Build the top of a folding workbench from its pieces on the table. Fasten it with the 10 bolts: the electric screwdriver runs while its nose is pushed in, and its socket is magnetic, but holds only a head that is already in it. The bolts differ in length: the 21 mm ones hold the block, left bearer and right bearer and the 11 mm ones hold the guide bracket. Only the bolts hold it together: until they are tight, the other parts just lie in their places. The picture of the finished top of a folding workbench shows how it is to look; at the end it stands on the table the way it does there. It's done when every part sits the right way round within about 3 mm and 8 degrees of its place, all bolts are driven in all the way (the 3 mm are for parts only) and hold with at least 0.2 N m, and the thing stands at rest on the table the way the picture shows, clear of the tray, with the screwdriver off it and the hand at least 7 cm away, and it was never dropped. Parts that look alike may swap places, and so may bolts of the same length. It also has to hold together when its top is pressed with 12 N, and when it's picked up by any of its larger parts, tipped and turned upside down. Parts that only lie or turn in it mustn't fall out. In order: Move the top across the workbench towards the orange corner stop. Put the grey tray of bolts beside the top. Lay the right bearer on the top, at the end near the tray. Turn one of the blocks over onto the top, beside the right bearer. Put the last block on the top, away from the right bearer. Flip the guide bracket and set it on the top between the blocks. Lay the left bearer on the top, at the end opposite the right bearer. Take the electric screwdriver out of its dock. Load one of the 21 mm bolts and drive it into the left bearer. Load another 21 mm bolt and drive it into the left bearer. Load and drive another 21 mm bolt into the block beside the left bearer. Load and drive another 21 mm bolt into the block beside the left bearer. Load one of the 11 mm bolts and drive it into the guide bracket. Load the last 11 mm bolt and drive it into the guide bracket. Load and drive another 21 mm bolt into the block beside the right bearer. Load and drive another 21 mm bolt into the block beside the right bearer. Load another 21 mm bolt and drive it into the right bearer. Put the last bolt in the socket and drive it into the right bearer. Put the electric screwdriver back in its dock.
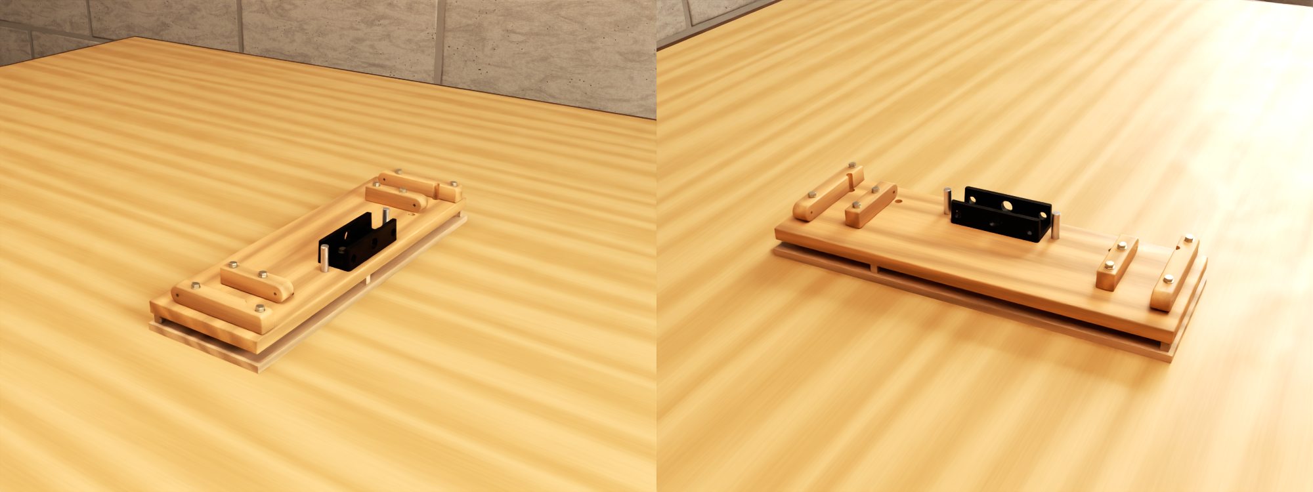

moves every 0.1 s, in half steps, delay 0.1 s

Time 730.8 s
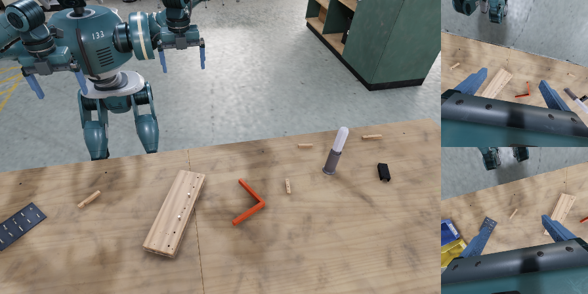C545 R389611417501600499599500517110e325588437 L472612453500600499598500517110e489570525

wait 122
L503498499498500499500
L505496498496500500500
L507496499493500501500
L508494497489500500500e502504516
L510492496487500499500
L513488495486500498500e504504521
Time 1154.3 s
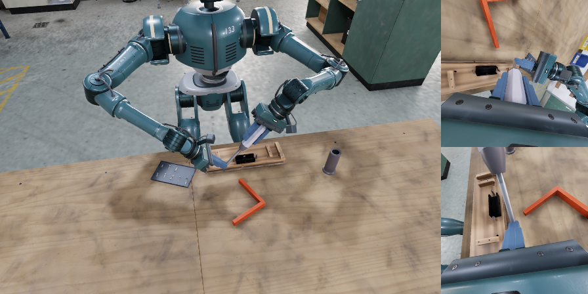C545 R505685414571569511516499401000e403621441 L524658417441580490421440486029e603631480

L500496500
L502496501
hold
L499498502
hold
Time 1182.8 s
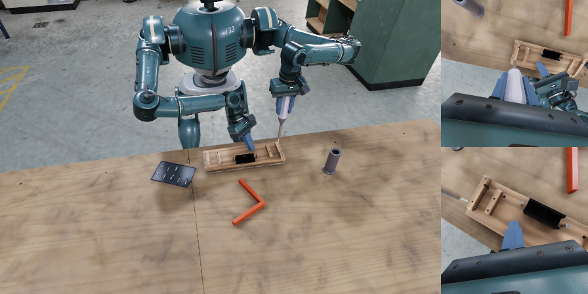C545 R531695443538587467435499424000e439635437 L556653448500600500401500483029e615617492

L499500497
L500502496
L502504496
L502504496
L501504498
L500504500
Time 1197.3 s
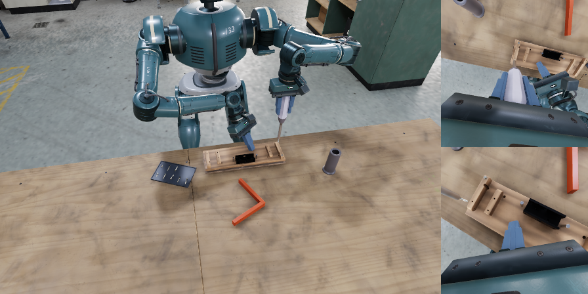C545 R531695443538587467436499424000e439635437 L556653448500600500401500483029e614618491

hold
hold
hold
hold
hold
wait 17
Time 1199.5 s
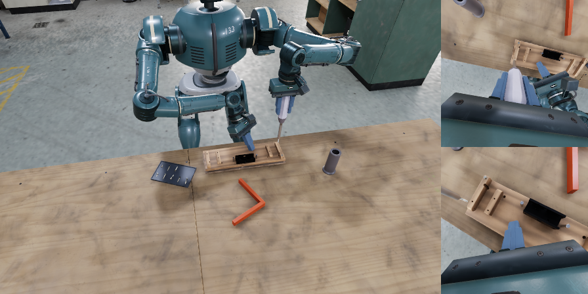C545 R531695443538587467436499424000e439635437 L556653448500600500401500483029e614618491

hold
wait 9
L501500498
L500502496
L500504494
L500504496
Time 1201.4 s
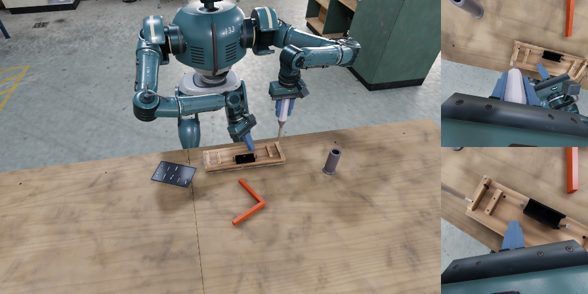C545 R531695443538587467436499424000e439635437 L556655447500600500401500483029e614619491

L500504500
L500504500
L500504500
hold
hold
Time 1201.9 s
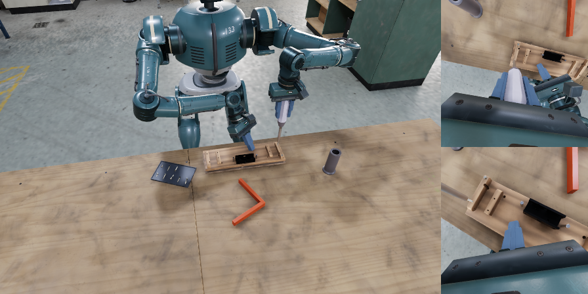C545 R531695443538587467436499424000e439635437 L556656447500600500401500483029e614619491

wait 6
L500502500
L500506500
L500506500
L500506500
L500506500
L499506502
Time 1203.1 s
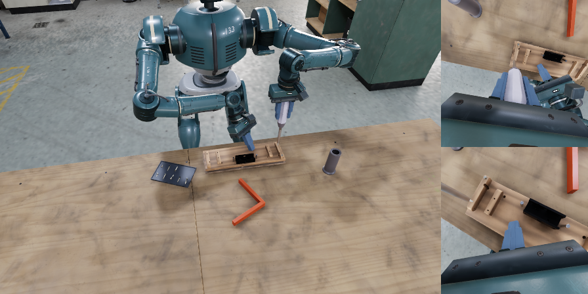C545 R531695443538587467436499424000e439635437 L556658447500600500401500483029e614620491

L500506500
L500506500
L500506500
L500508500
L500508500
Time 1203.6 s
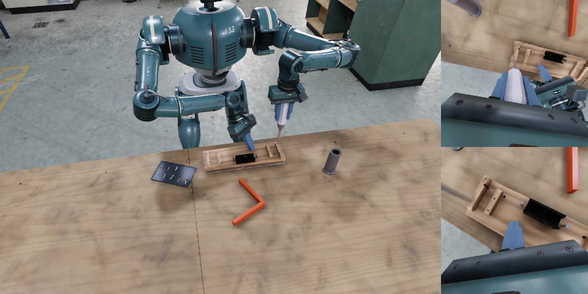C545 R531695443538586467436499424000e439635437 L556659447500600500401500483029e614620492

L500508500
hold
hold
L500508500
hold
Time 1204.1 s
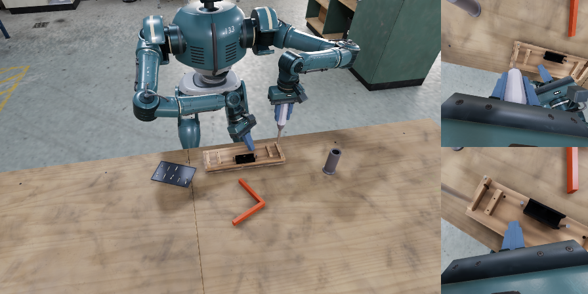C545 R531695443538586467436499424000e439635437 L555660447500600500401500483029e614621492

hold
L500508500
hold
hold
L502508501
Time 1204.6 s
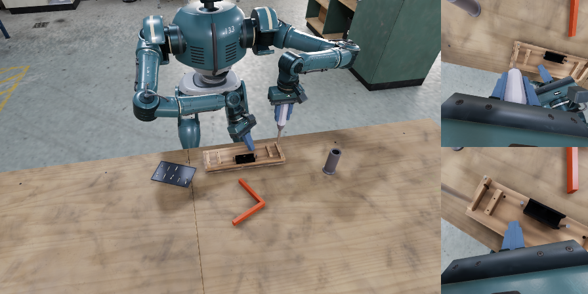C545 R531695443538586467436499424000e439635437 L555660447501600500401501483029e614621492

hold
hold
L500508500
hold
L500508500
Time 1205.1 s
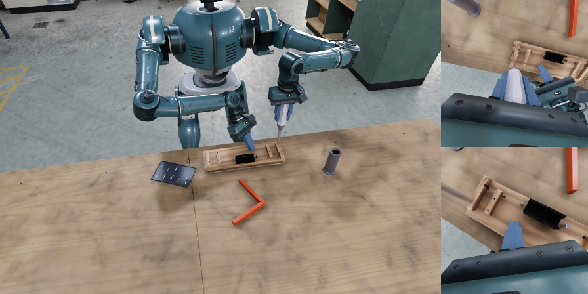C545 R531695443538586467436499424000e439635437 L556660447500600500401500483029e614621492

hold
L500508500
hold
L500508500
hold
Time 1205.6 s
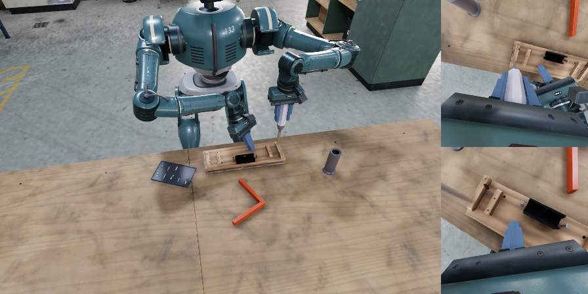C545 R531695443538586467436499424000e439635437 L555660447500600500401500483029e614621492

L500510500
hold
hold
hold
hold
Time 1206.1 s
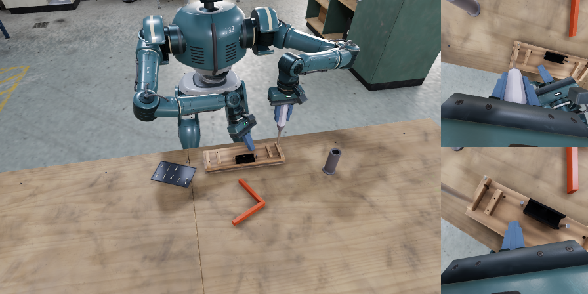C545 R531695443538586467436499424000e439635437 L555661447500600500401500483029e614621492

hold
hold
hold
L502508501
L502510501
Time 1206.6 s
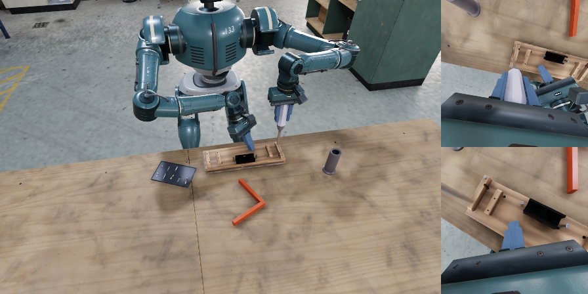C545 R531695443538586467436499424000e439635437 L555661447500600500401500483029e614621492

hold
L500508500
hold
L500508500
hold
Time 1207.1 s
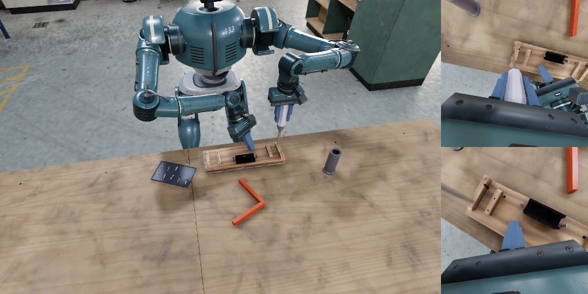C545 R531695443538586467436499424000e439635437 L556661447500600500401500483029e614621492

hold
L500510500
hold
L500508500
hold
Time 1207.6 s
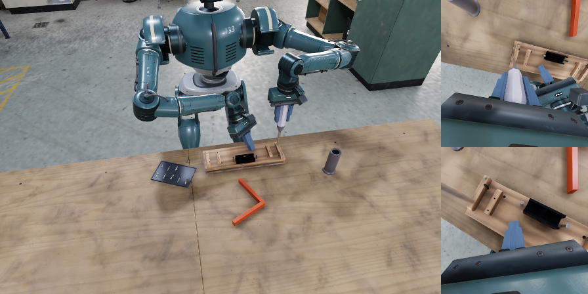C545 R531695443538586467436499424000e439635437 L556661447500600500401500483029e614621492

hold
L500508500
hold
hold
hold
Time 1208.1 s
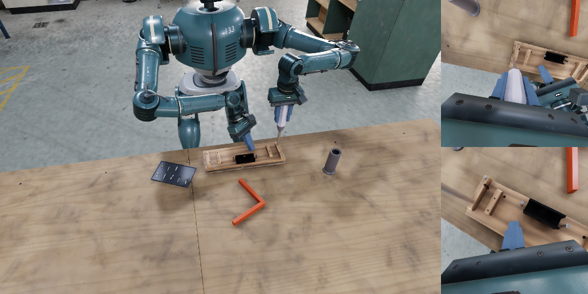C545 R531695443538586467436499424000e439635437 L556661447500600500401500483029e614621492

L500508500
hold
Le483580495
hold
hold
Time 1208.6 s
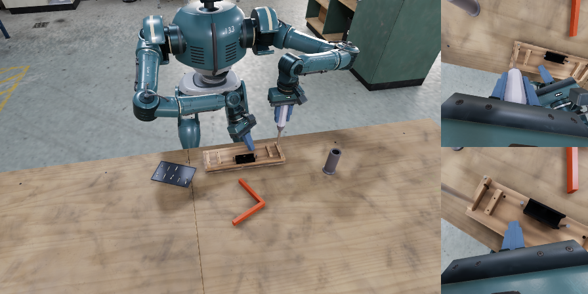C545 R531695443538586467436499424000e439635437 L555661447501600500401501483029e612630491

hold
L500508500
hold
hold
hold
L500504500
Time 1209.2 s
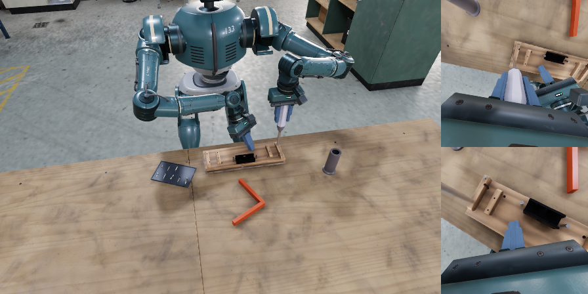C545 R531695443538587467436499424000e439635437 L556661447500600500401500483029e612631491

L500502500e504488502
L500496500
L500488500e504480500
L500480500
L502470501e503472497
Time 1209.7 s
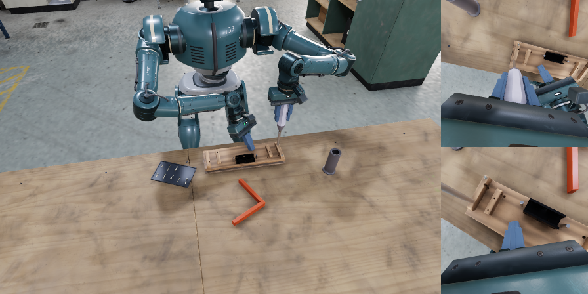C545 R531695443538587467436499424000e439635437 L556659447500600500401500483029e613627491

L500474500
R500500500 L499480497501500503500e503476497
R500494500 L490488487499500508500
R496488498500498500500 L480492476498500514500e498490495
R490476494498492504500 L461490460495500526500
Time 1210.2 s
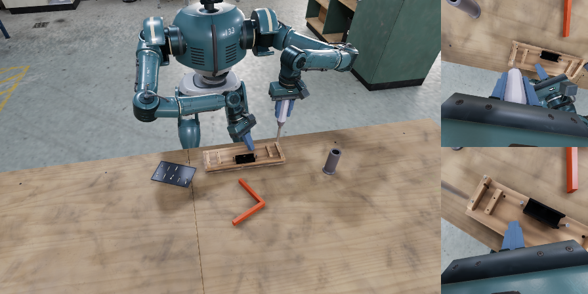C545 R530693443538587467436499423000e439635437 L554655445495600500402495483029e613623490

R479472487497484507500 L448490443493500536500
R464470478496472516500 L435488427491500546500
R450470470493460521514 L428486418490500550500
R439474464491450527506 L430484423490500550500
R433478459490444528506 L439486433492500544500
